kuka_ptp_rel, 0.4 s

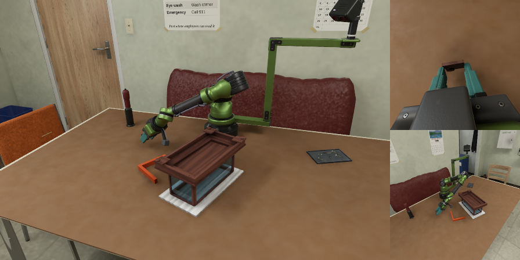R joints -32 64 -73 127 28 30 49, 229 -291 48, -28 -65 -71, -92 39 0, 38. Camera 1206 332 625, -84 -33 -43, -35 94 -3

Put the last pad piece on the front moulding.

PTP_REL {A1 -0.89, A2 -0.29, A3 -0.89, A4 -0.09, A5 -0.65, A6 1.08, A7 -0.01}
GRIP(28.1)
